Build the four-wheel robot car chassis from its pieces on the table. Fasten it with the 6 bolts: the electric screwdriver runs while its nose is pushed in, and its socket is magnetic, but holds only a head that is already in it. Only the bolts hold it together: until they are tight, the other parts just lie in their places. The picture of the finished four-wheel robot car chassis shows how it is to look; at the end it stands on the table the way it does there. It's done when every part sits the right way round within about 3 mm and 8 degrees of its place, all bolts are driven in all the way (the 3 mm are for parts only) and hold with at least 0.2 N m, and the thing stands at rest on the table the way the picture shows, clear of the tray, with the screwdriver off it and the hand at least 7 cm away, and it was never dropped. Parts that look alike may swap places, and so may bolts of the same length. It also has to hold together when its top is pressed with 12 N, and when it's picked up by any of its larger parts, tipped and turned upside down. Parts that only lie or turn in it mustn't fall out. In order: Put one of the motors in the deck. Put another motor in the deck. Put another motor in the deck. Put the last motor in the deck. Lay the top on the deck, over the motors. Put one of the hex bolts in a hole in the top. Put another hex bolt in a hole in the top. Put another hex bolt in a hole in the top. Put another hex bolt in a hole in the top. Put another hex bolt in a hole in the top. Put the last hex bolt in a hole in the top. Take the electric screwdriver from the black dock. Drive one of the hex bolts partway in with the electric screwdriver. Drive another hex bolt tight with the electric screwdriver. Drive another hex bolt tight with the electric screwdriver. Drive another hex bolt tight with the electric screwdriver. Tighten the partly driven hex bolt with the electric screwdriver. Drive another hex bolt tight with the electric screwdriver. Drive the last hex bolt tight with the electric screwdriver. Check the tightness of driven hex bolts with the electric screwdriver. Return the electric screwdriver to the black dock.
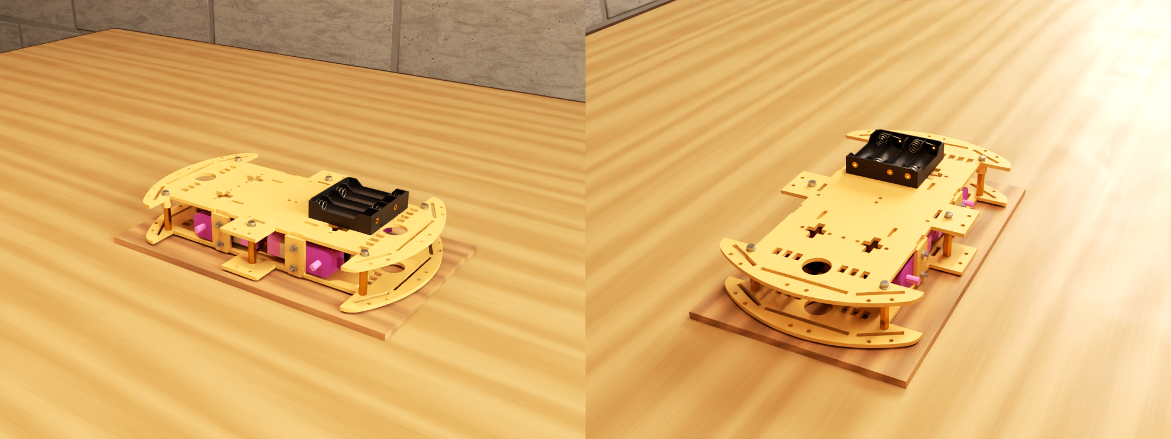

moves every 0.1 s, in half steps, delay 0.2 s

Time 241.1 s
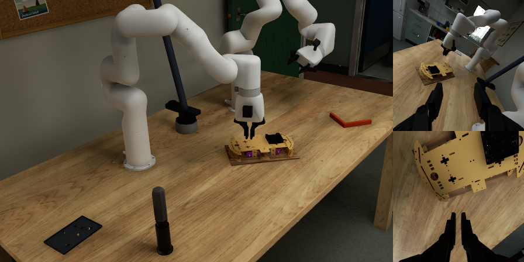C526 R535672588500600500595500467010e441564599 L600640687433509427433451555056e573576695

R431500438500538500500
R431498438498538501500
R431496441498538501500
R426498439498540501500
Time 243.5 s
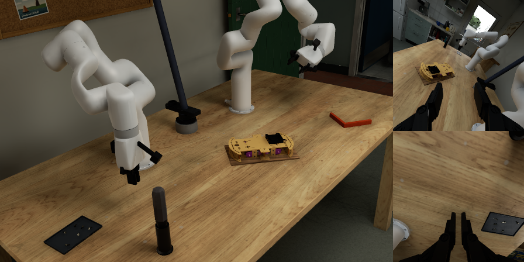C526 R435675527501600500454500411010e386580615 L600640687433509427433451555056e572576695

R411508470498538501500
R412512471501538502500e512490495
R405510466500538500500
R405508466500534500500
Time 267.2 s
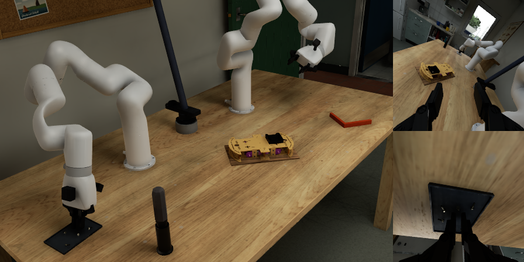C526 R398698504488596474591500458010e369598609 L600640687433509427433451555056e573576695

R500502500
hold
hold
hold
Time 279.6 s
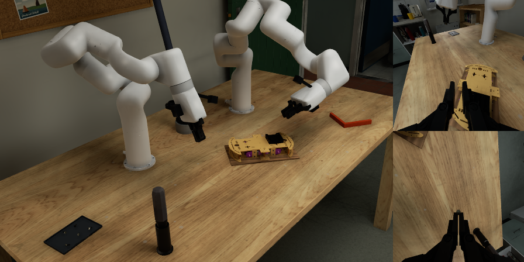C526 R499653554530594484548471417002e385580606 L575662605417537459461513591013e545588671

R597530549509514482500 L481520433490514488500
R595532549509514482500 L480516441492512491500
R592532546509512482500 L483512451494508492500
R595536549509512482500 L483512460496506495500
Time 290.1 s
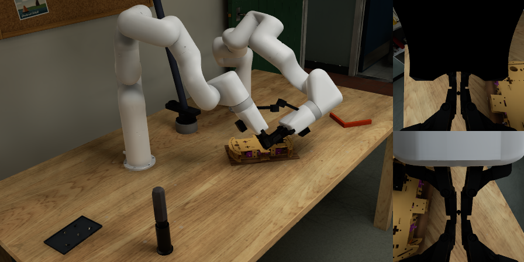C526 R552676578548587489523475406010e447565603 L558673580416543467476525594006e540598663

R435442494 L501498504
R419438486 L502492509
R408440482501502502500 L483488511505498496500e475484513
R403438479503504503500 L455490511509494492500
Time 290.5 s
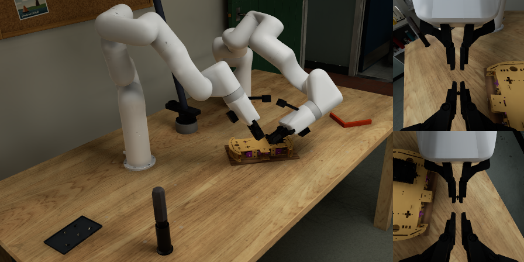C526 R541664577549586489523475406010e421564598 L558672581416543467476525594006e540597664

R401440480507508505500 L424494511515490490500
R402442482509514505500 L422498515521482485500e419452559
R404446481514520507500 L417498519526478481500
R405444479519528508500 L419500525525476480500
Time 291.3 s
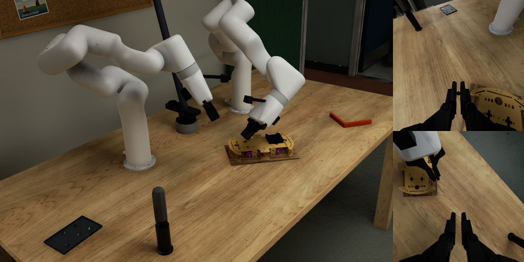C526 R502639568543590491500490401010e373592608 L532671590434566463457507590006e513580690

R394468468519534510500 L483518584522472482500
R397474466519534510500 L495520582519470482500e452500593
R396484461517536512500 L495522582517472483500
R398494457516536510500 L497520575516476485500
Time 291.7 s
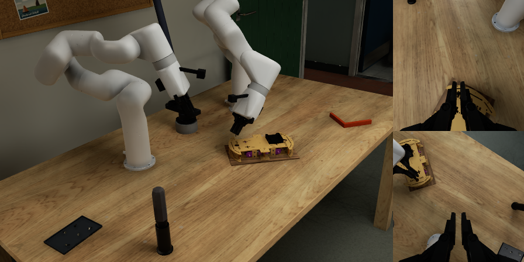C526 R480632562536593493475502403010e368602619 L527674606451579463440500580006e504576711

R397508450516536510500e514502545 L500524562511480488500
R400522445515536511500 L500528547506488492500
R409534443513536513500 L502526527503494495500
R416542442512538511500 L499526511
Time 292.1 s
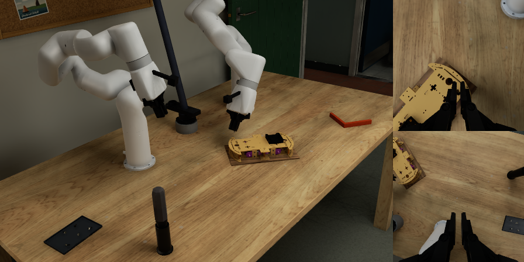C526 R459631552528596496451511414010e370603629 L526679621466586463427500569006e496581724

R418550441512538511500e525470515 L497522503
R419556442510538510500 L498518501
R425560443510538510500 L498514501
R429564442509536511500 L500512500
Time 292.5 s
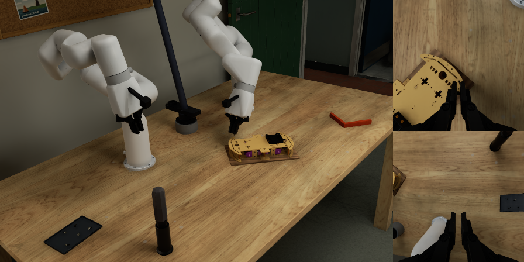C526 R441641540520598498429513431010e376597632 L526683623468587464426501568006e495581723

R429570439507538512500e530452473 L500508497
R429570439506538511500
R432570442506538511500 L500502500
R435572440505538512500
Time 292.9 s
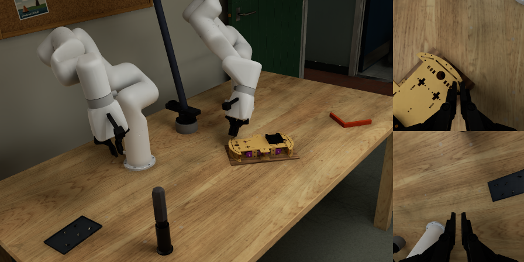C526 R428653529514599500414512450010e381589629 L526686623468587464426501568006e495581722

R436576441505538512500e535454432
R436572444502536512500
R433572444500532510500
R437568443499524508500e521484418
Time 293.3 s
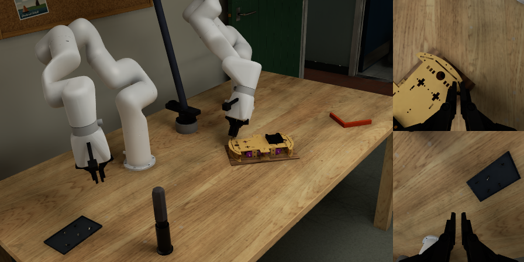C526 R412670516505600503402506479010e389577612 L526686623468587464426501568006e495581722

R444564450499516506500
R461554462498510504500
R478544474
R489536486
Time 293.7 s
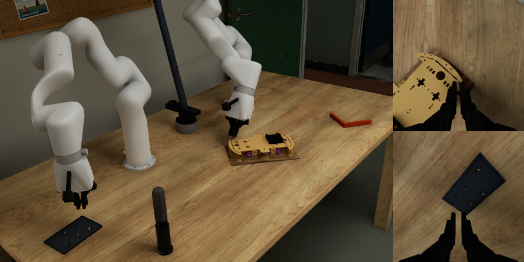C526 R401682506501600504400502494010e391575599 L526686623468587464426501568006e495581722

R496530493
R500526497
R503518500
R501514502
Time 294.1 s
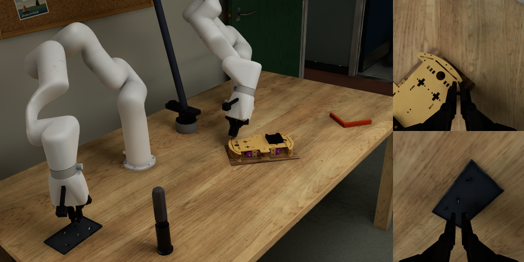C526 R398691503501600504400501496010e388579592 L526686623468587464426501568006e495581722

R502508499
R500504500
hold
hold
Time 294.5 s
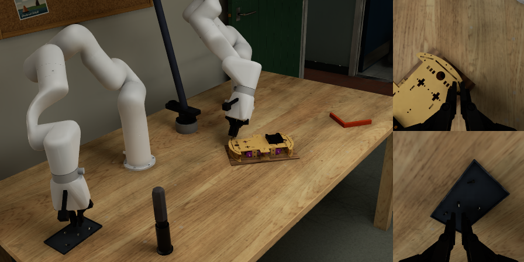C526 R398694503500600503400500496010e388579591 L526686623468587464426501568006e495581722

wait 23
L502502499
L502504499
L500506500
L497508500
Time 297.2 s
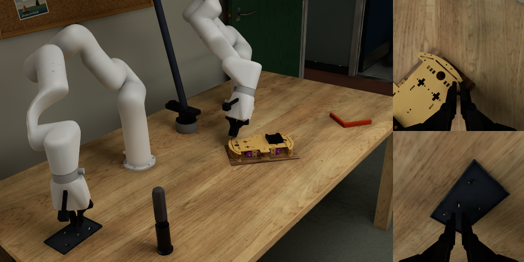C526 R398694503500600503400500496010e388579591 L526686623468587464426501568006e495581722

L500506500
L502504499
hold
L498502501
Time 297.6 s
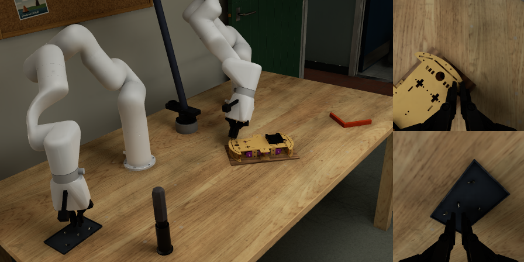C526 R398694503500600503400500496010e388579591 L526688623468587464426501568006e495581720

L498504501
hold
L500500500
L500502500
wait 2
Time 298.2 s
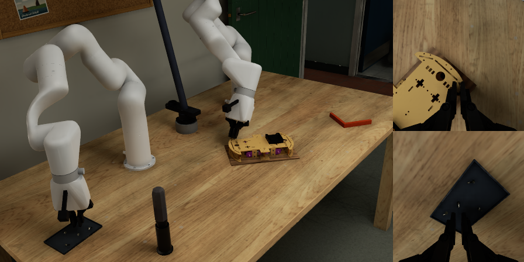C526 R398694503500600503400500496010e388579591 L526688623468587464426501568006e495581720

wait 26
L500504500
hold
L501502502
hold
L501504504
hold
hold
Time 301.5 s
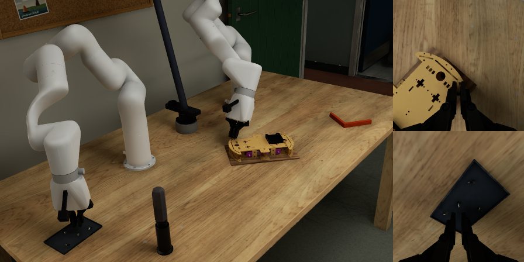C526 R398694503500600503400500496010e388579591 L526688623468587463426501568006e496581720

hold
hold
L500506503
hold
L500500500500500500500
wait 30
L500498500
hold
hold
L500500503
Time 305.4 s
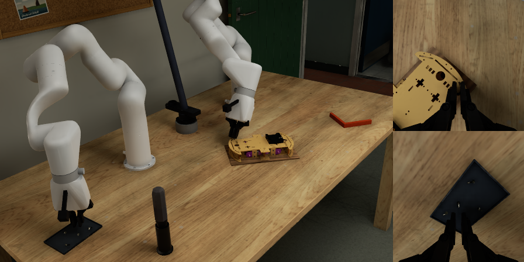C526 R398694503500600503400500496010e388579591 L526687623468587463426501568006e496581721

hold
hold
L502502499
hold
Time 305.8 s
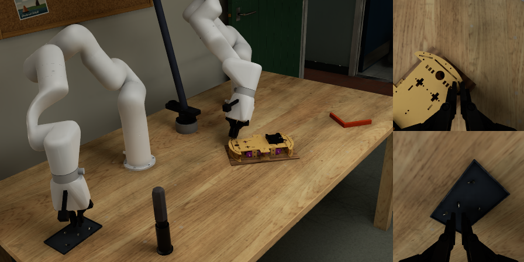C526 R398694503500600503400500496010e388579591 L526687623468587463426501568006e496581721

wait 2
L499502498
hold
L500502500
L501500502
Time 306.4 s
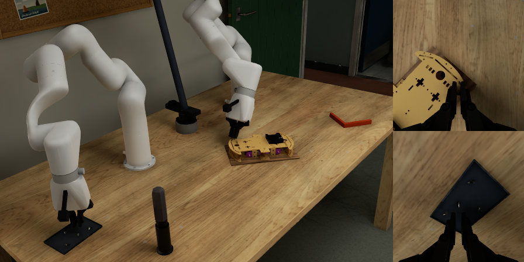C526 R398694503500600503400500496010e388579591 L526688623468587463426501568006e496581721

hold
L500500503
hold
L500500500
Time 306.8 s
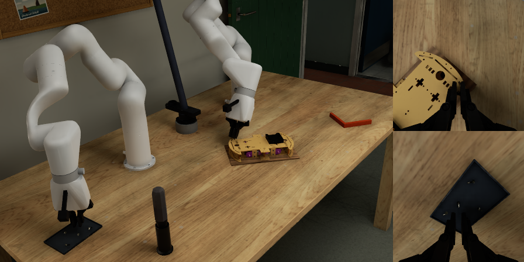C526 R398694503500600503400500496010e388579591 L526688623468587463426501568006e496581721

hold
L500502497
L500502500
hold
L498502501
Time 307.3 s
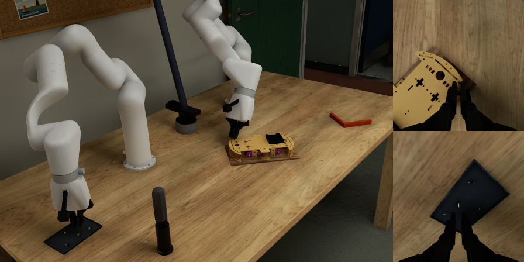C526 R398694503500600503400500496010e388579591 L526688623468587463426501568006e496581720

hold
L499504498
hold
L500502500
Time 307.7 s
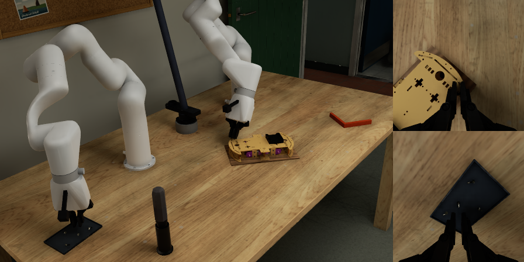C526 R398694503500600503400500496010e388579591 L526688623468587463426501568006e496581720

L500502500
hold
hold
hold
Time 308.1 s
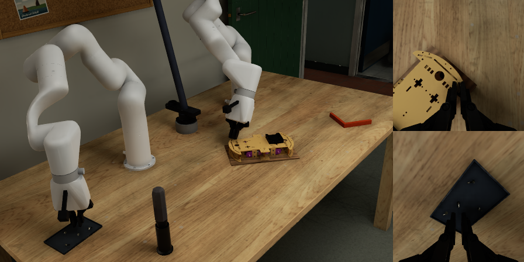C526 R398694503500600503400500496010e388579591 L526689623468587463426501568006e496581720

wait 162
R500502500
R500514500
R502524499
R500524500
R499518498
R498514501
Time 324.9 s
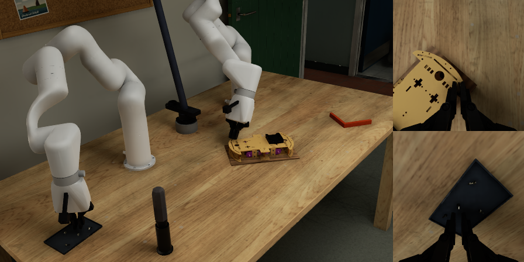C526 R399696503500600503400501496010e387580590 L526689623468587463426501568006e496581720

R501510502
R501508502
R501508502
R500506500
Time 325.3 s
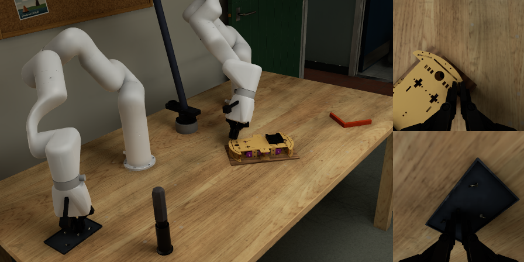C526 R399700503500600503400500496010e386582588 L526689623468587463426501568006e496581720

hold
R500504500
R500504500500500500495
R500504500500500500495
R500504500500500500495
hold
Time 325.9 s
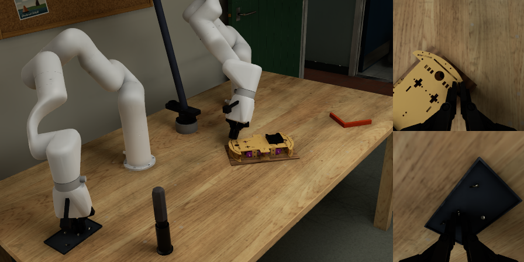C526 R399700503500600503400500496010e386582588 L526689623468587463426501568006e496581720

R501502502502500499495
hold
hold
hold
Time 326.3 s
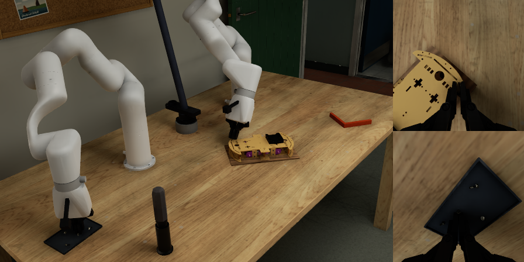C526 R398700503500600503400500496002e385582588 L526689623468587463426501568006e496581720

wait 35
R501496502 L500500500500500500514
R501482502 L500500500500500500505
R503464500
R505446503
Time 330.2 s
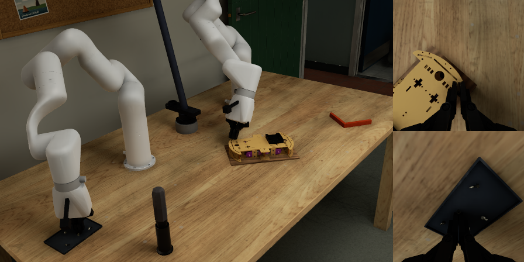C526 R399700503501600503400501496002e385582588 L526689623468587463426501568007e496581720

R524442517500496500500 L500496500
R553446529500490497500 L500490500
R575464542502482493500 L500484500
R586476546502472490500 L499480498
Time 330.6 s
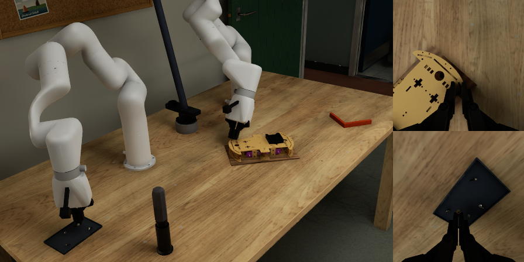C526 R402689505500600502400501494002e392575596 L526688623468587463426501568011e496581721

R585486547504466489500e482508535 L502476493500502500505
R584488545503464487500 L507472484500502503500
R580488543500464487500 L511472473498506504500
R580490543500462487500 L513478466496510508496
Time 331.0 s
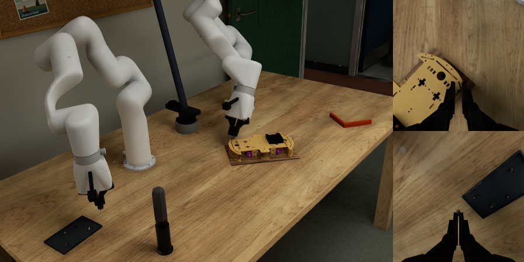C526 R420684514506600504404507474002e390576604 L526684622467587463427501568014e497580722

R578490545500462487500e469524515 L515482459495514512500
R577488543500464487500 L520484458494516515500
R577488543499464486500 L517484455494518515500
R580490543497464487500 L517484455493518514500
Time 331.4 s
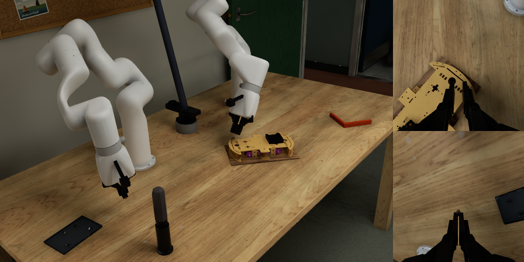C526 R434682522512599506413514452002e386579607 L529680616460584464431499572013e501578715

R578492545497464487500e472526494 L516484456493516514500
R578494545497464487500 L519482456491516515500
R577494543496464485500 L517482455491516515500
R581494545494464487500 L519482454490516516500
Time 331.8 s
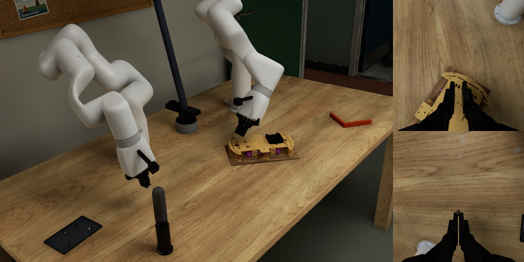C526 R452680533520598508433520429002e379585608 L533676605446577466442495582013e513576699

R581492542493464485500e482520471 L516484456491516515500
R577492538493466485500 L520484458490514513500
R577490538493466485500 L517484458489514515500
R580490543493466485500e496512454 L520486458490514516500
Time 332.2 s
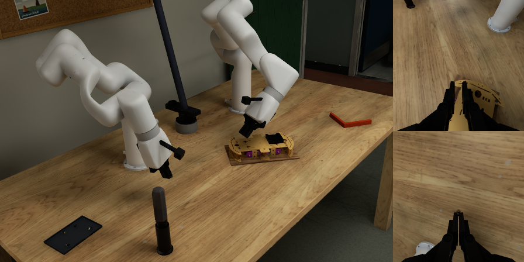C526 R469678542528596510456522413002e376588602 L536673596434568469453495588013e519580687

R580490543490466485500 L517486458490514516500
R581492542490466485500 L517486458490514516500
R578492542490466485500 L515490462490512513500e532536453
R574492543489466483500 L513492466492510512500
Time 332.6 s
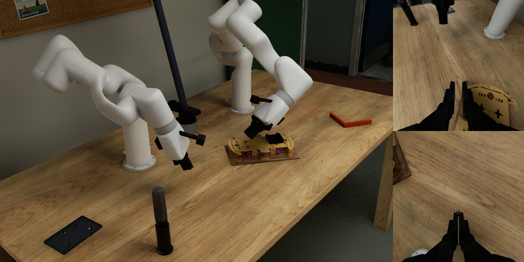C526 R486676550534593512482519404002e377589591 L540669587424558471463498593013e527586676

R575490544489466483500e521500444 L507494468495506509500
R575488542487468485500 L504498473497504505500
R578488542487470485500 L495502478497502503500
R584490545487472485500 L492506484497500503500
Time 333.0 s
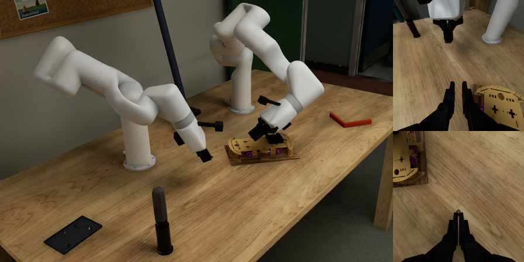C526 R502674560541590514508512401002e383588579 L542668580418551474469499595013e532592669

R581492545490476488500 L490506488
R570494538492484491500e569474464 L488506492
R553502527496492495500 L488504495500500500500
R539508520497498497500 L490506498
